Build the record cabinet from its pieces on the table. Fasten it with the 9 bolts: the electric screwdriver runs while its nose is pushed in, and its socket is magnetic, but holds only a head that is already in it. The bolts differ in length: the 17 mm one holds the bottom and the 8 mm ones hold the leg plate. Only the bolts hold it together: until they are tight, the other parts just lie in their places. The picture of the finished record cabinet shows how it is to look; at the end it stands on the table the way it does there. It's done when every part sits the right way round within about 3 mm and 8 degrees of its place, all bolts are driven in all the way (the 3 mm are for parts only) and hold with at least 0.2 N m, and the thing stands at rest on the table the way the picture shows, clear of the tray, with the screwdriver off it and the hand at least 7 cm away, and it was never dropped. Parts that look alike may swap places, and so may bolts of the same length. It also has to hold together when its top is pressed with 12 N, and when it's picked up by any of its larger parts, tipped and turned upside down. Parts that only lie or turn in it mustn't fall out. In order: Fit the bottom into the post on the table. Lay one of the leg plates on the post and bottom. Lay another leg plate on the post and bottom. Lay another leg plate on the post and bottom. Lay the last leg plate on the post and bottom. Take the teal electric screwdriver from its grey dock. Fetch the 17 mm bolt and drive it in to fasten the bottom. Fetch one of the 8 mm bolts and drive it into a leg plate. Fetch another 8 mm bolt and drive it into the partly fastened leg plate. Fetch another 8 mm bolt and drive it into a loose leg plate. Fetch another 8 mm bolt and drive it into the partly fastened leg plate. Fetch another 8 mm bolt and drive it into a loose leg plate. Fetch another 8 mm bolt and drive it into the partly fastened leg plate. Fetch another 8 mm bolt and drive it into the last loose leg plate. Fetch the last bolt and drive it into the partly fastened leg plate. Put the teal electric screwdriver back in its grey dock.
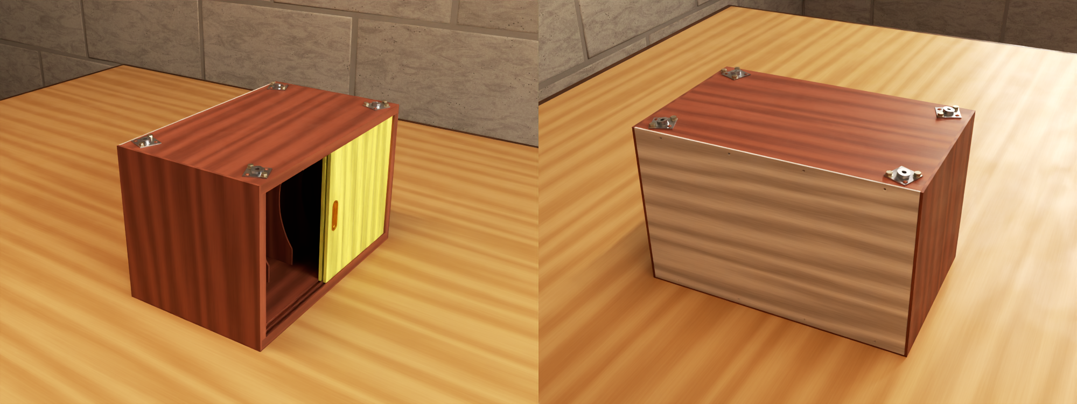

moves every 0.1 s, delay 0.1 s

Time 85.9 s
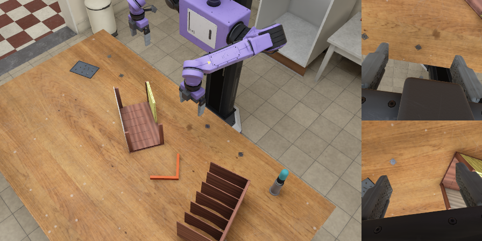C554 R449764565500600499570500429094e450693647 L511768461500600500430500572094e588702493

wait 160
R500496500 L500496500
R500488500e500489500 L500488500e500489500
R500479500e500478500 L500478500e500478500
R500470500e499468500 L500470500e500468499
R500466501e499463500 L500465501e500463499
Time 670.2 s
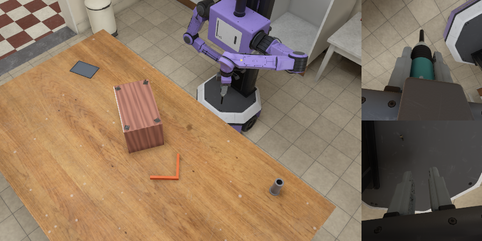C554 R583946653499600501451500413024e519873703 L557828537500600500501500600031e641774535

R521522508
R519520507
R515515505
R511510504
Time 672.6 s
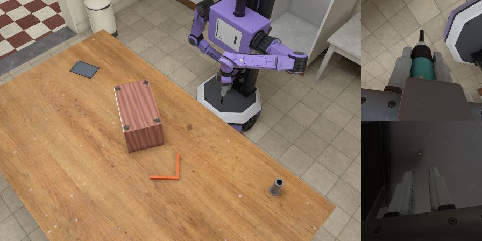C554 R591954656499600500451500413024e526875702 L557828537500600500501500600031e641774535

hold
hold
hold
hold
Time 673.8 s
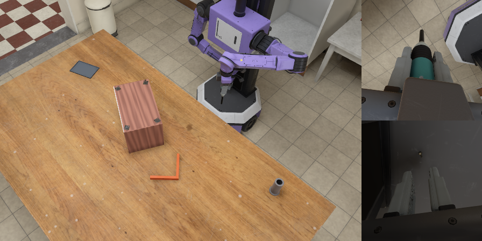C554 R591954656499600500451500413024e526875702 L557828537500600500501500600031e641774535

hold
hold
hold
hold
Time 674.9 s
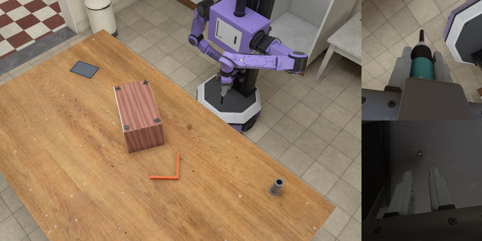C554 R591954656499600500451500413024e526875702 L557828537500600500501500600031e641774535

hold
hold
hold
hold
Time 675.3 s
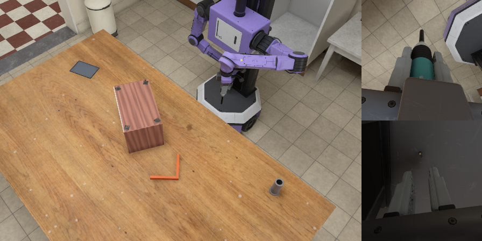C554 R591954656499600500451500413024e526875702 L557828537500600500501500600031e641774535

hold
hold
hold
hold
hold
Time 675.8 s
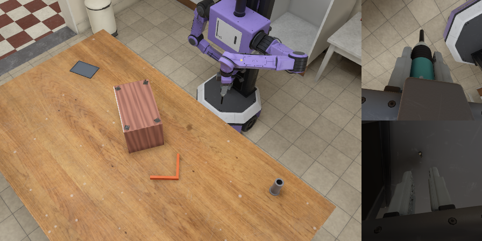C554 R591954656499600500451500413024e526875702 L557828537500600500501500600031e641774535

hold
hold
hold
hold
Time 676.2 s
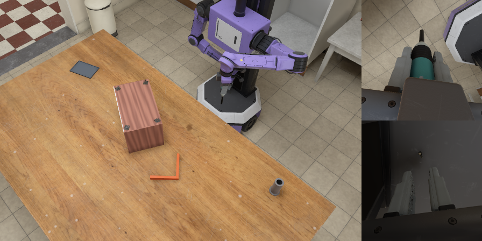C554 R591954656499600500451500413024e526875702 L557828537500600500501500600031e641774535

hold
hold
hold
hold
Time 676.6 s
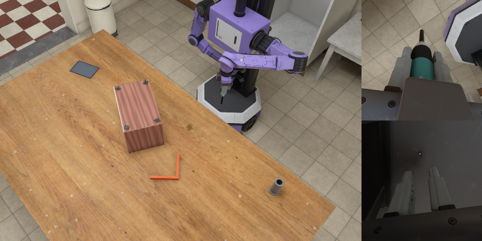C554 R591954656499600500451500413024e526875702 L557828537500600500501500600031e641774535

hold
hold
hold
hold
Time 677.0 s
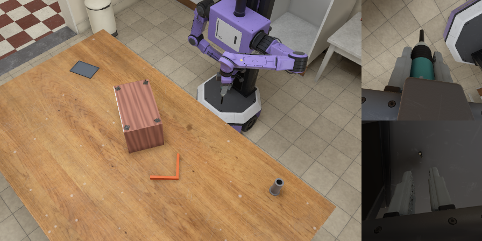C554 R591954656499600500451500413024e526875702 L557828537500600500501500600031e641774535

hold
hold
hold
hold
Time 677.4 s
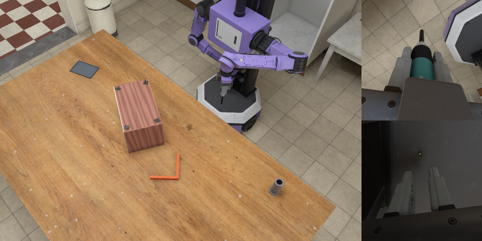C554 R591954656499600500451500413024e526875702 L557828537500600500501500600031e641774535

hold
hold
hold
hold
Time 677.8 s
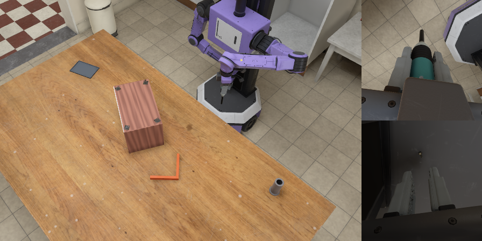C554 R591954656499600500451500413024e526875702 L557828537500600500501500600031e641774535

hold
hold
hold
hold
hold
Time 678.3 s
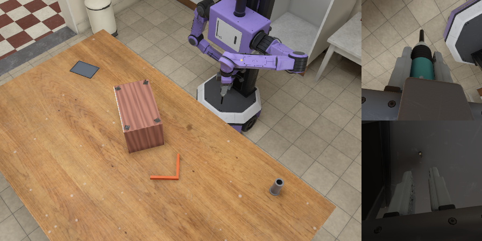C554 R591954656499600500451500413024e526875702 L557828537500600500501500600031e641774535

hold
hold
hold
hold
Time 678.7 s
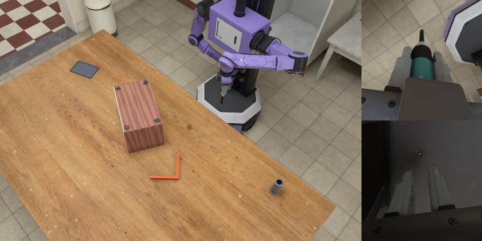C554 R591954656499600500451500413024e526875702 L557828537500600500501500600031e641774535

hold
hold
hold
hold
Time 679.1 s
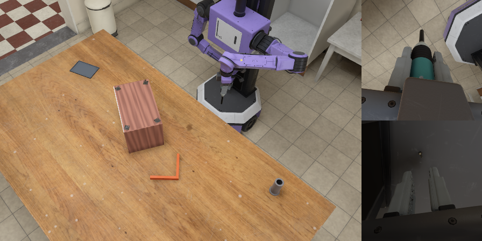C554 R591954656499600500451500413024e526875702 L557828537500600500501500600031e641774535

hold
R500501498500499500492
R499503495501498500500e503501498
R498506490501496501500
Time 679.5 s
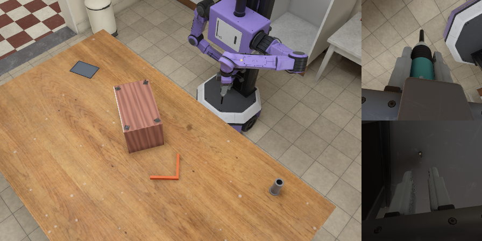C554 R591954656499600500451500413016e526875702 L557828537500600500501500600031e641774535

R497510485501493501500
R497513481501491501500
R496515478501490502500
R497513479500491502500
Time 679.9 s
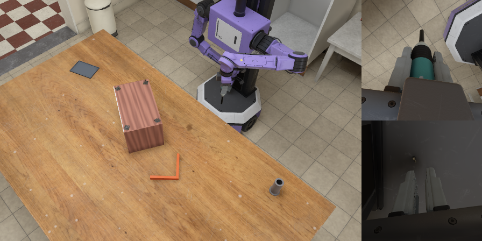C554 R590958651498600502458501409016e528876696 L557828537500600500501500600031e641774535

R497510483500493501500
R498507489500495500500
hold
R500501498500499500500
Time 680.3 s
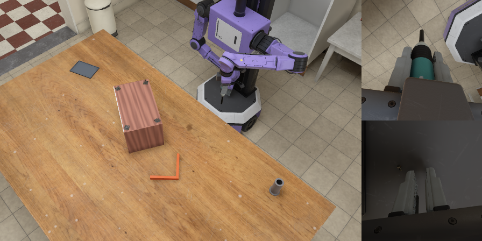C554 R589961645497600502466501406016e529876692 L557828537500600500501500600031e641774535

hold
hold
R500500500
hold
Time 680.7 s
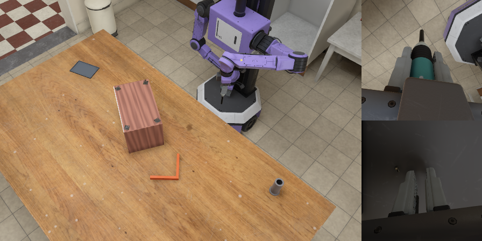C554 R589961645497600502466501406016e529876692 L557828537500600500501500600031e641774535

hold
hold
hold
hold
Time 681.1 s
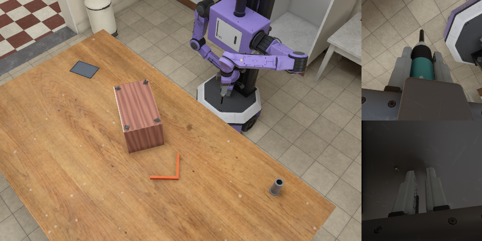C554 R589961645497600502466501406016e529876692 L557828537500600500501500600031e641774535

hold
hold
hold
hold
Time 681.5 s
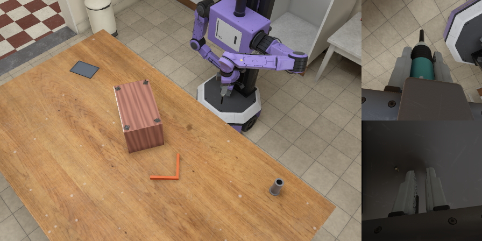C554 R589961645497600502466501406016e529876692 L557828537500600500501500600031e641774535

hold
hold
R501500502
R502501505
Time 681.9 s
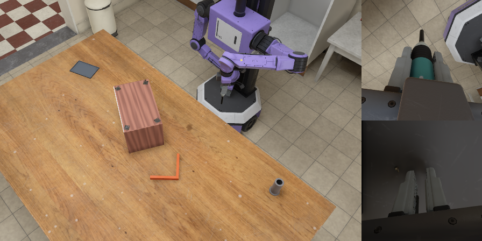C554 R589961645497600502466501406016e529876692 L557828537500600500501500600031e641774535

R504501509
R505502514e504500509
R507502517
R507503519
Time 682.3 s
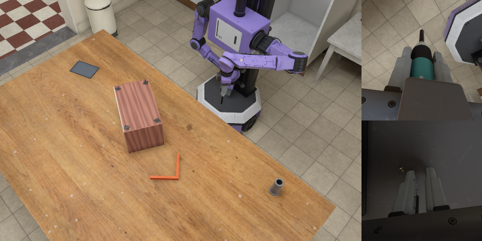C554 R590962647497600502466501406016e529876693 L557828537500600500501500600031e641774535

R507503516
R505502513
R504501508
hold
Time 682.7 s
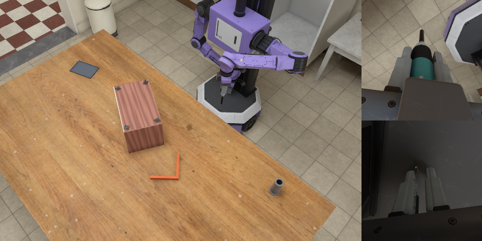C554 R592963653497600502466501406016e530876696 L557828537500600500501500600031e641774535

hold
hold
hold
hold
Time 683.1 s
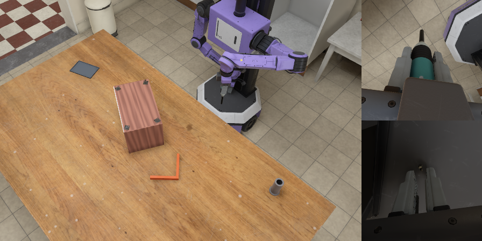C554 R593963654497600502466501406016e531876696 L557828537500600500501500600031e641774535

hold
hold
hold
hold
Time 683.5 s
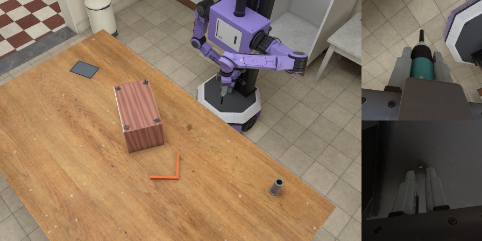C554 R593963654497600502466501406016e531876696 L557828537500600500501500600031e641774535

hold
hold
hold
hold
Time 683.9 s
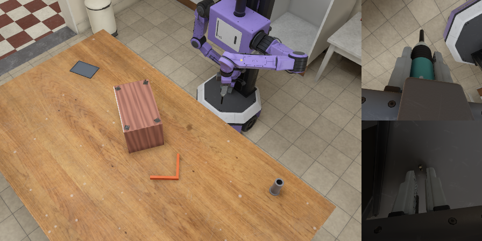C554 R593963654497600502466501406016e531876696 L557828537500600500501500600031e641774535

hold
hold
hold
hold
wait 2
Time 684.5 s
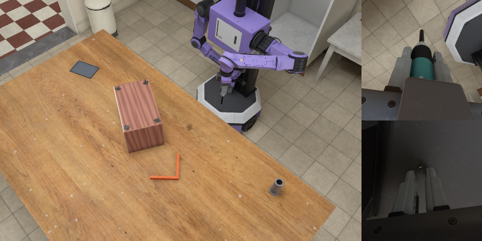C554 R593963654497600502466501406016e531876696 L557828537500600500501500600031e641774535

hold
hold
hold
hold
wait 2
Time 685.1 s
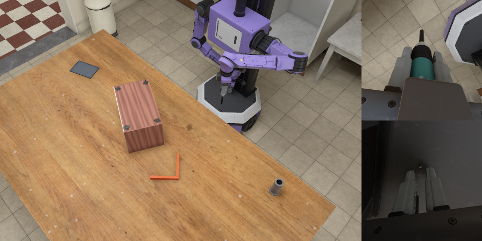C554 R593963654497600502466501406016e531876696 L557828537500600500501500600031e641774535

hold
hold
hold
hold
hold
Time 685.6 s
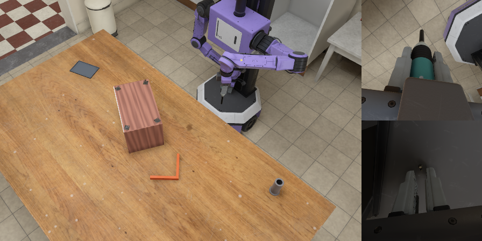C554 R593963654497600502466501406016e531876696 L557828537500600500501500600031e641774535

hold
hold
hold
hold
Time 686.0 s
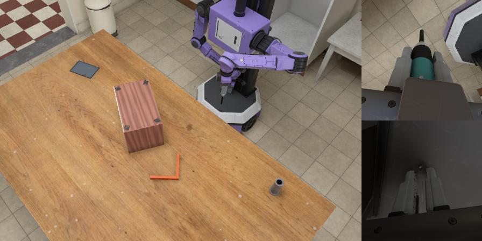C554 R593963654497600502466501406016e531876696 L557828537500600500501500600031e641774535

hold
hold
hold
hold
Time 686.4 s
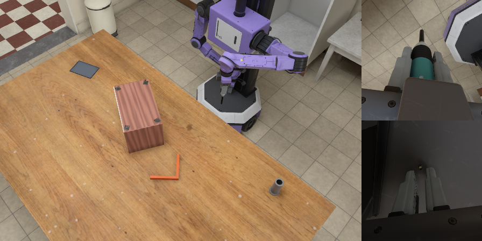C554 R593963654497600502466501406016e531876696 L557828537500600500501500600031e641774535

hold
hold
hold
hold
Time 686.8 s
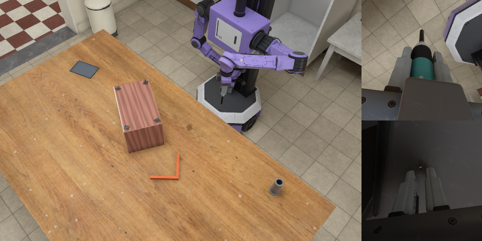C554 R593963654497600502466501406016e531876696 L557828537500600500501500600031e641774535

hold
hold
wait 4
R500502500
R499503500500499500500
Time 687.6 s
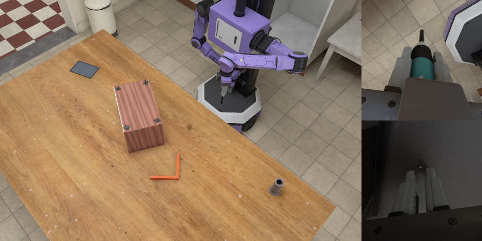C554 R593963654497600502466501406016e531876696 L557828537500600500501500600031e641774535

R500506501
R500507501500498500500
R500508501
R500507500
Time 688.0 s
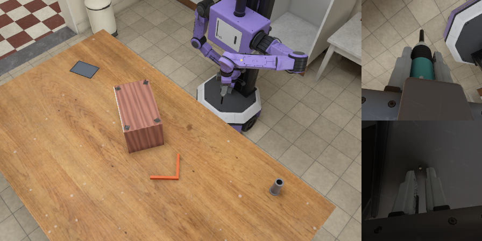C554 R593965654497600502467501406016e531876696 L557828537500600500501500600031e641774535

R500505500
R500503500
R500503500
hold
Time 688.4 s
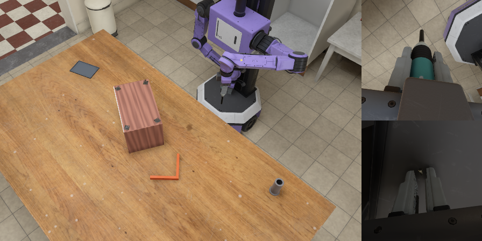C554 R593966654497600502468501405016e532876696 L557828537500600500501500600031e641774535

hold
hold
hold
hold
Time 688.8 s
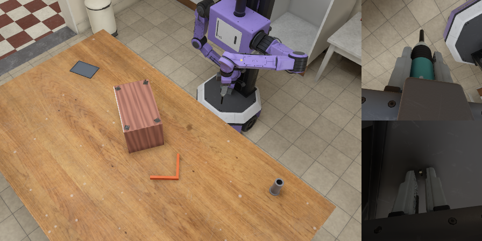C554 R593967654497600502468501405016e532876695 L557828537500600500501500600031e641774535

hold
hold
hold
hold
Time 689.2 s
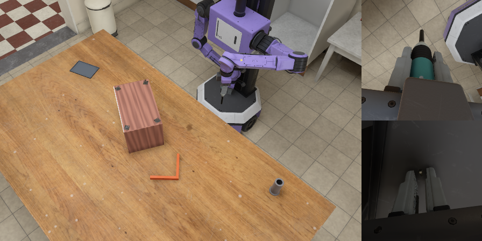C554 R593967654497600502468501405016e532876695 L557828537500600500501500600031e641774535

hold
hold
hold
hold
hold
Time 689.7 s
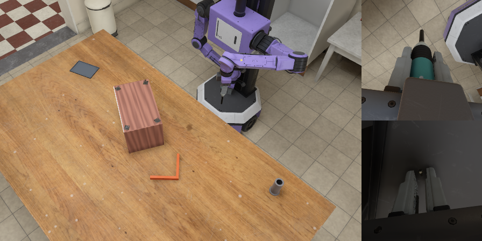C554 R593967654497600502468501405016e532876695 L557828537500600500501500600031e641774535

hold
hold
hold
hold
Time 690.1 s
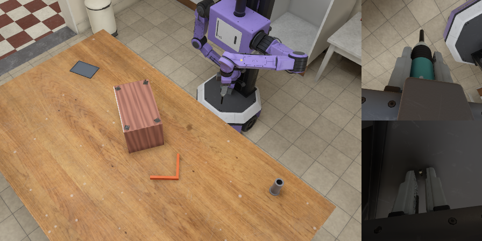C554 R593967654497600502468501405016e532876695 L557828537500600500501500600031e641774535

hold
hold
hold
hold
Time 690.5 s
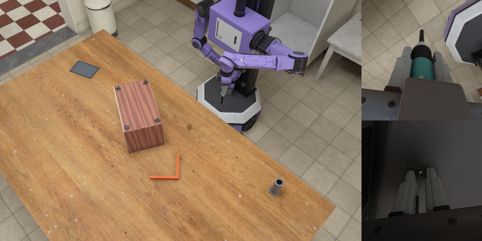C554 R593967654497600502468501405016e532876695 L557828537500600500501500600031e641774535

hold
hold
hold
hold
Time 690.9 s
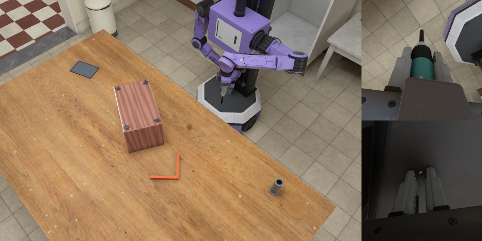C554 R593967654497600502468501405016e532876695 L557828537500600500501500600031e641774535

hold
hold
hold
hold
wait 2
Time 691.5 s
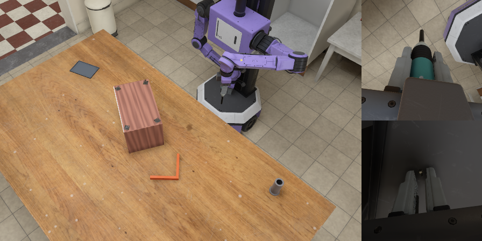C554 R593967654497600502468501405016e532876695 L557828537500600500501500600031e641774535

hold
hold
hold
hold
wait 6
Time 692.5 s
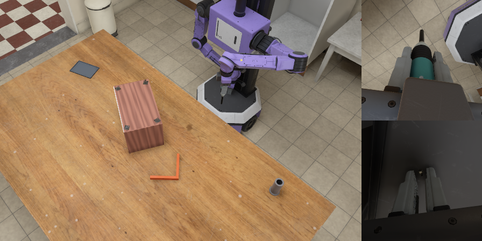C554 R593967654497600502468501405016e532876695 L557828537500600500501500600031e641774535

hold
hold
hold
hold
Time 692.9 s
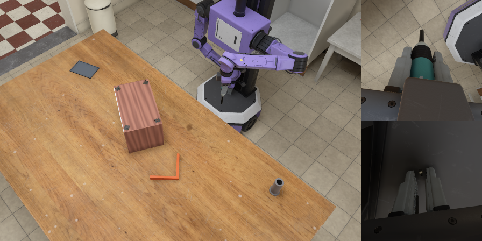C554 R593967654497600502468501405016e532876695 L557828537500600500501500600031e641774535

hold
hold
hold
hold
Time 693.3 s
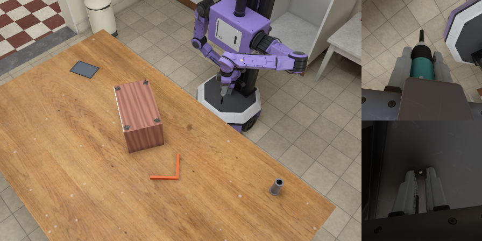C554 R593967654497600502468501405016e532876695 L557828537500600500501500600031e641774535

hold
hold
hold
hold
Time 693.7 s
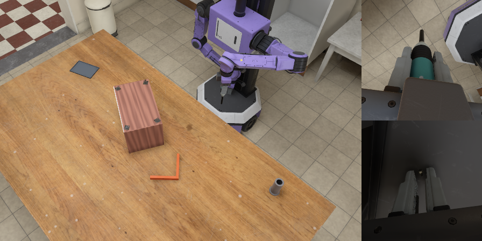C554 R593967654497600502468501405016e532876695 L557828537500600500501500600031e641774535

hold
R500501500
hold
hold
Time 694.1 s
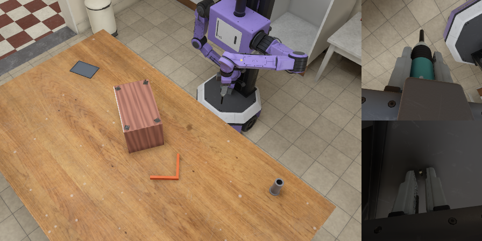C554 R593967654497600502468501405016e532876695 L557828537500600500501500600031e641774535

hold
hold
hold
hold
